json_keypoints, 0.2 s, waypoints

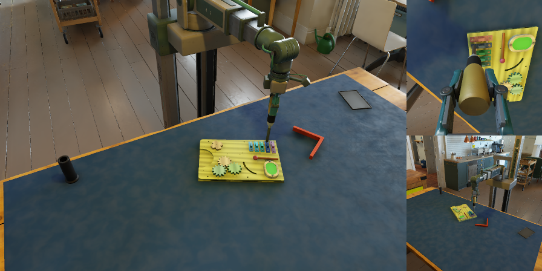R 636 19 195, 0 -1 -100, 86 -51 0, 34. Base. Camera 1320 -602 872, -66 33 -67, 45 90 0
{"arm": {"points": [636.6, 19.8, 314.6, 613.1, 33.0, 194.6, 659.6, 5.1, 194.7]}, "base": [0.0, 0.0, 0.000]}

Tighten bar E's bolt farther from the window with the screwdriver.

{"arm": {"points": [636.4, 19.6, 315.8, 617.1, 30.3, 195.8, 655.2, 7.5, 195.8]}, "base": [0.0, 0.2, 0.000]}
